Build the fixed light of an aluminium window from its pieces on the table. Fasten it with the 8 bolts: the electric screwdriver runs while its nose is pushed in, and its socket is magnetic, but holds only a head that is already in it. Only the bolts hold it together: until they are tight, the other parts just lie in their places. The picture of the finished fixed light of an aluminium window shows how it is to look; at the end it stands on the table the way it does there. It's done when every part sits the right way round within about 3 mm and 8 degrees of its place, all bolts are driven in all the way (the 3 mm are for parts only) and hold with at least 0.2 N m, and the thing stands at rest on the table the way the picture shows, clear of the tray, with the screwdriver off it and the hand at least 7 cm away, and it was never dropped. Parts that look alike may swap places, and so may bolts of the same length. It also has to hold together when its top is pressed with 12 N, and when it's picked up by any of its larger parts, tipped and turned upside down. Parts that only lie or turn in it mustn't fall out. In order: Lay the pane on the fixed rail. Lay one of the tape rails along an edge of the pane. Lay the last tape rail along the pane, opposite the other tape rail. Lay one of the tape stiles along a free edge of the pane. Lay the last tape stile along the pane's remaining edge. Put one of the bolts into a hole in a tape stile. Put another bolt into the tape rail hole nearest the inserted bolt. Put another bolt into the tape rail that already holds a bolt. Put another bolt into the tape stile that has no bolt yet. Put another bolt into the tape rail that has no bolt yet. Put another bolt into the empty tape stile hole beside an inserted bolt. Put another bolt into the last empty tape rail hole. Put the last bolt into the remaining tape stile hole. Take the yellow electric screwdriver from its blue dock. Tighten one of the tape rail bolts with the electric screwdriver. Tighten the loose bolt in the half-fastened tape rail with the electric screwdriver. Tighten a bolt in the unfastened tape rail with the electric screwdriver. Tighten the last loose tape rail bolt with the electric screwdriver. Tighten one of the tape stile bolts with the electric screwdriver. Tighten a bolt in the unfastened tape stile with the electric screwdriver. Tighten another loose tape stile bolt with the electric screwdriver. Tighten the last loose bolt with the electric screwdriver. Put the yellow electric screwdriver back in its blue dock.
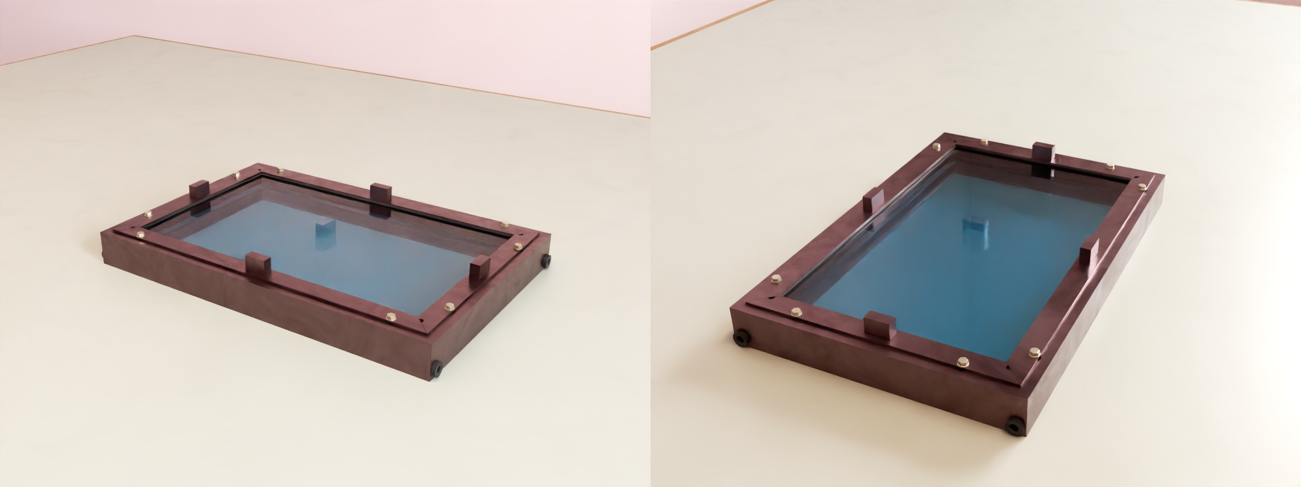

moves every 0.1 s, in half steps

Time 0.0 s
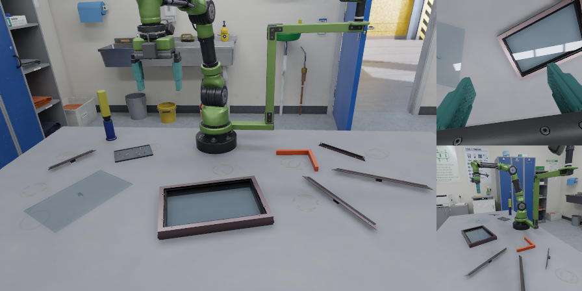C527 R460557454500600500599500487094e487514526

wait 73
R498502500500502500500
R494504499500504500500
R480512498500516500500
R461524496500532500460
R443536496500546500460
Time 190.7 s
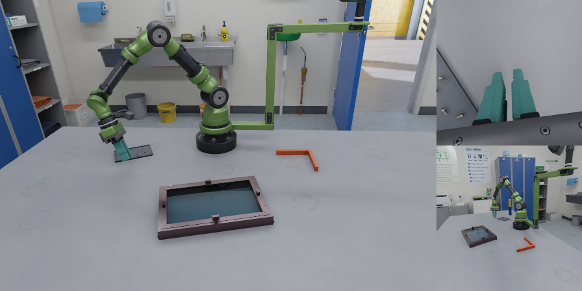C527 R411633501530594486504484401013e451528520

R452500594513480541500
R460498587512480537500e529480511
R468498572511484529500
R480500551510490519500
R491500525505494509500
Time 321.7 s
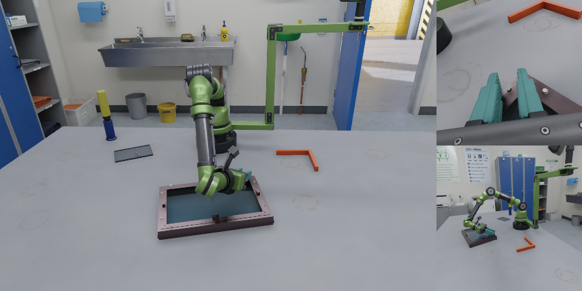C527 R518633467548537580586500448023e486554473

hold
hold
hold
hold
hold
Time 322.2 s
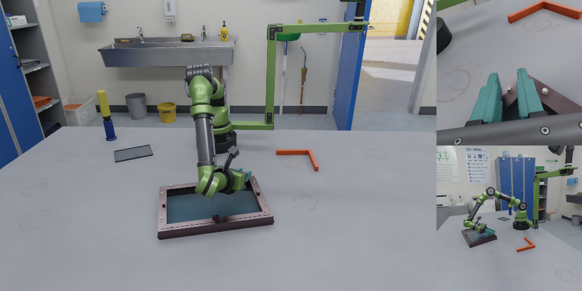C527 R518633467548537580586500448023e486554473

hold
hold
hold
hold
hold
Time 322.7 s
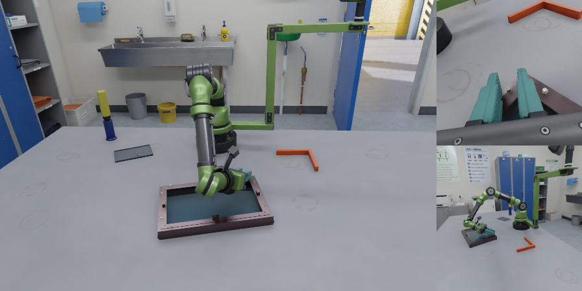C527 R518633467548537580586500448023e486554473

hold
hold
hold
hold
hold
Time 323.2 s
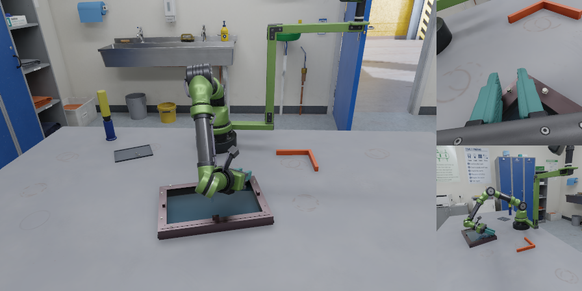C527 R518633467548537580586500448023e486554473

hold
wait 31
R500492500
R500482500
R494474499498500500500
R483470496496500502500
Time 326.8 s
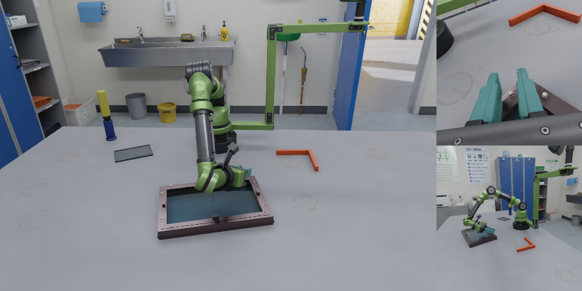C527 R517629467548537579586500448023e485552475

R459478493493500505500
R430492490487502508487
R414502490481502510500
R407506493479502512500
R407506497479502512500
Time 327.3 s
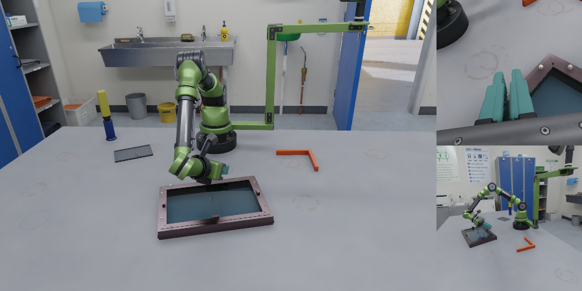C527 R498627464546552572585499447010e479545480

R408504503479502512500
R410504508479502512500
R411504510479502512500
R413504514477502513500
R417504518477502513500
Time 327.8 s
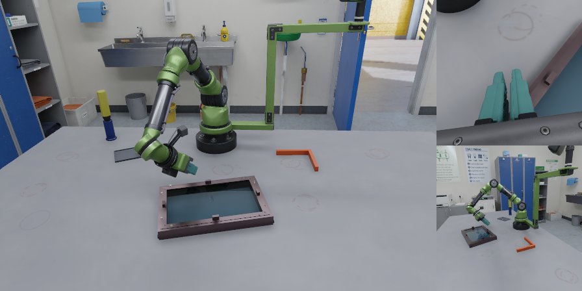C527 R473628467540571558584498445010e472537488

R420504523479502512500
R421504529479502512500
R424504535479502512500
R426502539479502510500
R430502542477502511500
